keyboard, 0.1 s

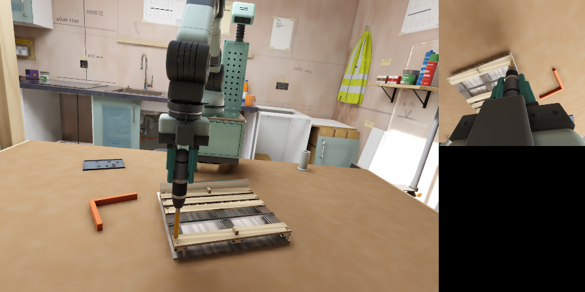R -58 211 489, 0 100 0, -98 0 -18, 31. Camera 1160, 3 27 96, 99 -11 0

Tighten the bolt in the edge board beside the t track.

> a1 f1 w1 x31
